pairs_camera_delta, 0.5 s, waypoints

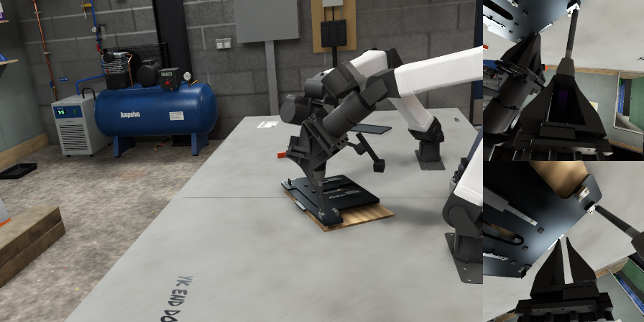R 197 63 1203, -19 98 11, -28 5 -96, 11. L 179 8 1100, -57 52 64, -57 31 -76, 30. Camera 540, -10 -94 -32

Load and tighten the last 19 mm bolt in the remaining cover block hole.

R: position x=+0 y=+0 z=+0 rotation rx=+0.0 ry=+0.1 rz=-0.1 | L: position x=+0 y=+0 z=+1 rotation rx=+0.1 ry=+0.0 rz=+0.1 grip=-10
